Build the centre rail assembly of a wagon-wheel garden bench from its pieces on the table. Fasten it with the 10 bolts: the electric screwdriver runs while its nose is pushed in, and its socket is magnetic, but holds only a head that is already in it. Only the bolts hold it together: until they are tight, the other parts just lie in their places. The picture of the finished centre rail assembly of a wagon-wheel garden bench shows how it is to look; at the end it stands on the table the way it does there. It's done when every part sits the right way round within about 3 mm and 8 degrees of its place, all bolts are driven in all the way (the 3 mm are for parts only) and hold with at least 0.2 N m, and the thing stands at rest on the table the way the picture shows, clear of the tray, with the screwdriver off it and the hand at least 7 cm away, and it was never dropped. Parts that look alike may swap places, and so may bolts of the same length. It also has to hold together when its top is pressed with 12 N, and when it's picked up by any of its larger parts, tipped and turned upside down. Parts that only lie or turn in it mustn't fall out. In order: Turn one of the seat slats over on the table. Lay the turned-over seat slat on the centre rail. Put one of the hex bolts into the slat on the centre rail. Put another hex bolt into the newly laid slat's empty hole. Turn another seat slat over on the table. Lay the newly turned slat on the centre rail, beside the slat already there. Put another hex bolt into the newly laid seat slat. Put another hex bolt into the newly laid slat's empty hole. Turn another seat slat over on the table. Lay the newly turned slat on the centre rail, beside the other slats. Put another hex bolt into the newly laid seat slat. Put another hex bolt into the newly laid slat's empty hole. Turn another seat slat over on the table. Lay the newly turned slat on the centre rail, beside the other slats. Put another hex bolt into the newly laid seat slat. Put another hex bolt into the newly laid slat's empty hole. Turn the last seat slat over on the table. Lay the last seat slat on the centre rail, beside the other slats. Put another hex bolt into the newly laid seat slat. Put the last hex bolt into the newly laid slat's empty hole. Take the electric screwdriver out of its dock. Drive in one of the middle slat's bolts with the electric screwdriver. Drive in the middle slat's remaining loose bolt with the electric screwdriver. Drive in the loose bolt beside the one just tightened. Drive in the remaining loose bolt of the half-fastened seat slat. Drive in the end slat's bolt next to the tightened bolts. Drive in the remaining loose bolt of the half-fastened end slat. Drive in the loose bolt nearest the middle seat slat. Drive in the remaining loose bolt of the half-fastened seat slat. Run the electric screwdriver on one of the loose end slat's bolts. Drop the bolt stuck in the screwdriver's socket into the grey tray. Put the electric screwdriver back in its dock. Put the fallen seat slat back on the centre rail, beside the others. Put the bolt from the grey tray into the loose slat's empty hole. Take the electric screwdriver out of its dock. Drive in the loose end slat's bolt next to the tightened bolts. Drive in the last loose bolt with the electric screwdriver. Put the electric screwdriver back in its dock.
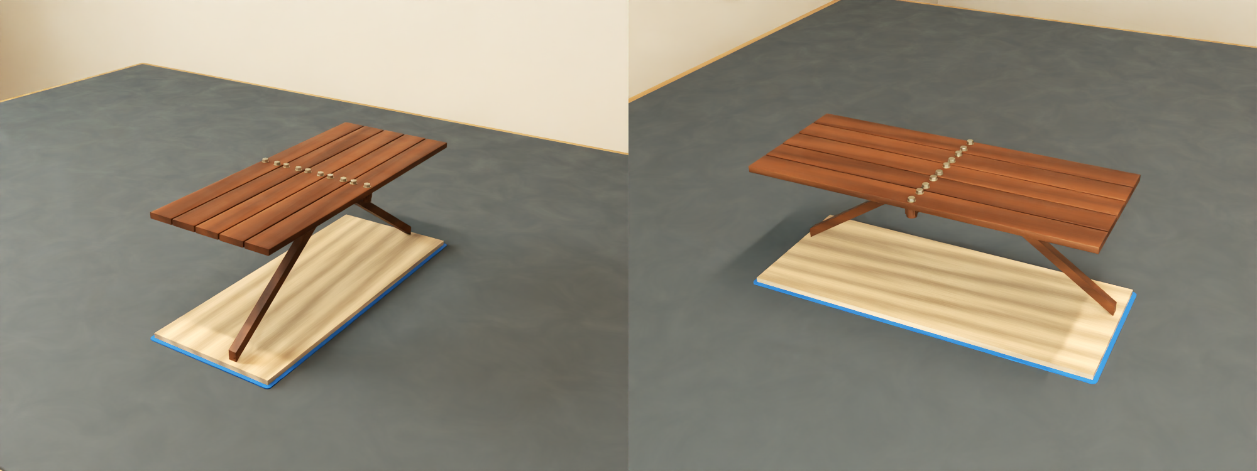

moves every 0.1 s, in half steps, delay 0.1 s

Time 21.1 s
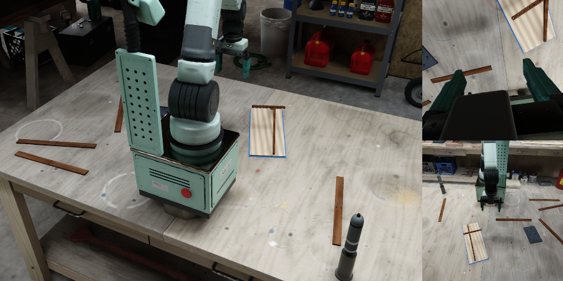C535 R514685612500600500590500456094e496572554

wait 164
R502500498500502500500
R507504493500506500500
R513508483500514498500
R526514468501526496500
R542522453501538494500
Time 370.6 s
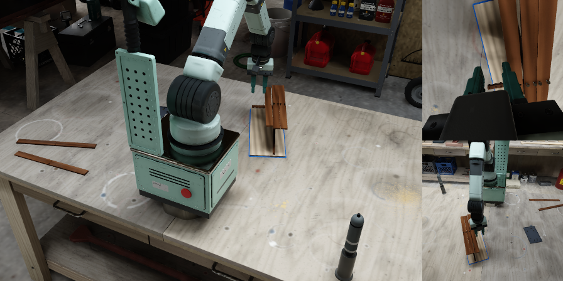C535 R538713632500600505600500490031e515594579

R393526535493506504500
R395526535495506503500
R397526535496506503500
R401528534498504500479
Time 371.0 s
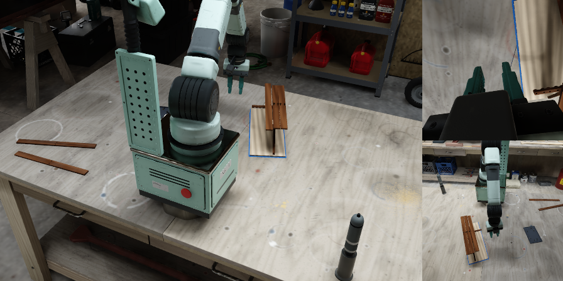C535 R516719639498600499599502486031e503599588

R401528536502504500500
R401528538502506500500
R400530538502506500500
R398532539502506500500
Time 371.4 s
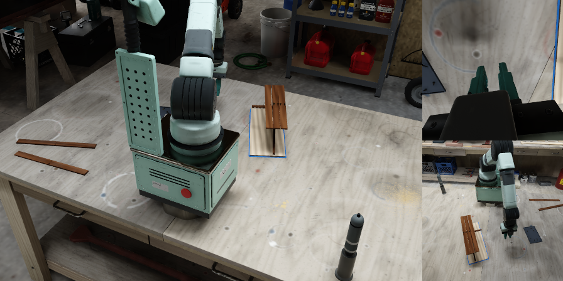C535 R492725647498600499598502482010e487606595

R399532536502508500500
R401528536500510498500
R398528539500512498500
R398528539500514498500
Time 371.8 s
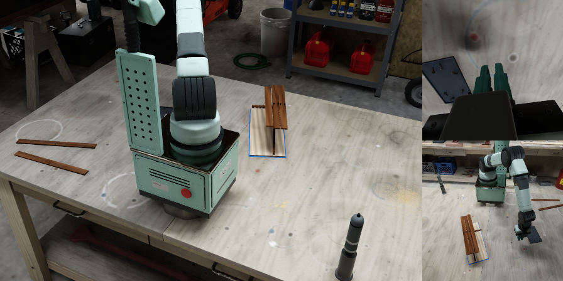C535 R471732655499600499597501476010e473616599

R399530536498514500500
R406532531498514500500
R425534523500514500500
R444536515500510500500
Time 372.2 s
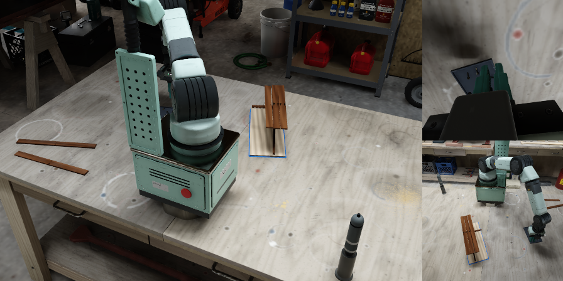C535 R454737661499600498594500467010e463625601

R473532509
R491524504
hold
R500504500500500500500
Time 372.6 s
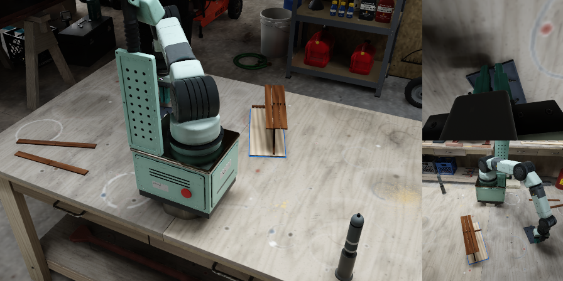C535 R446744663499600497593500463010e459634603

hold
hold
hold
hold
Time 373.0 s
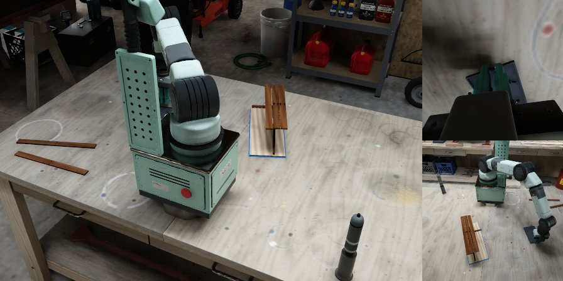C535 R446744663500600497593499463010e459634603

hold
hold
hold
hold
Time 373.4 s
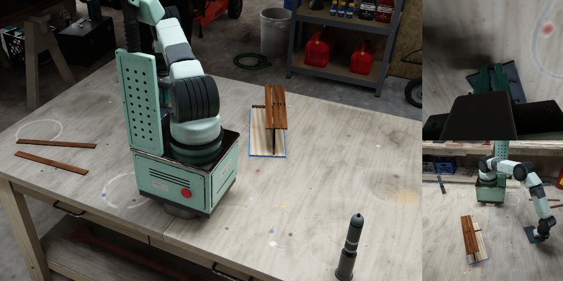C535 R446744663500600497593499463010e459634603

hold
hold
hold
hold
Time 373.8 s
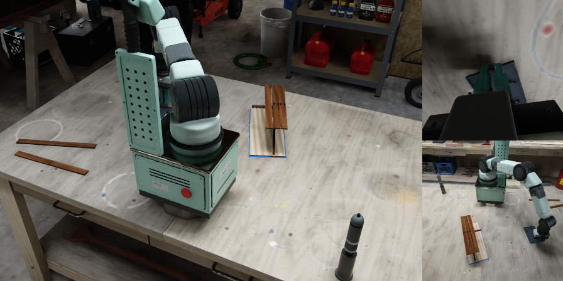C535 R446744663500600497593499463010e459634603

hold
hold
hold
hold
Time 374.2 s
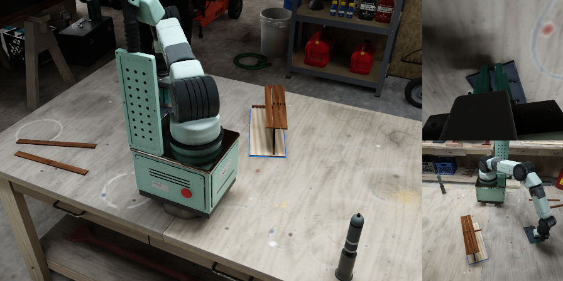C535 R446744663500600497593499463010e459634603

hold
hold
hold
hold
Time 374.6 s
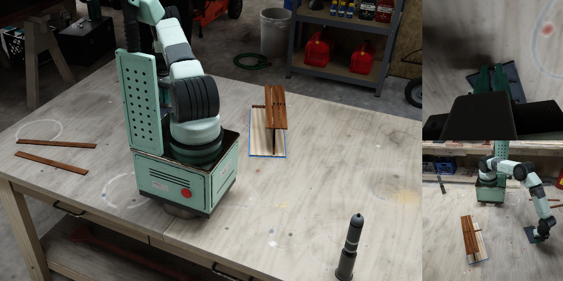C535 R446744663500600497593499463010e459634603

hold
hold
hold
hold
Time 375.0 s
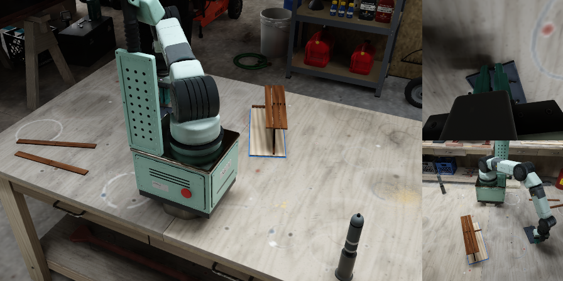C535 R446744663500600497593499463010e459634603

hold
hold
hold
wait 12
R499500496
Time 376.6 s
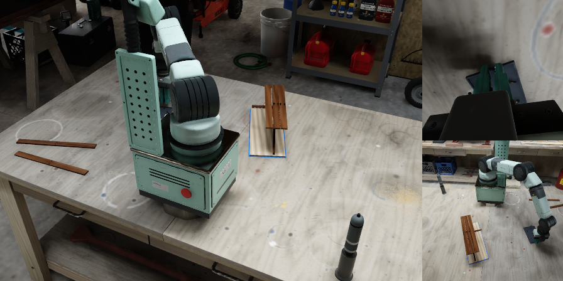C535 R446744663500600497593499463010e459634603

R498500492
R496502489
R496502489
R496502489500502500500
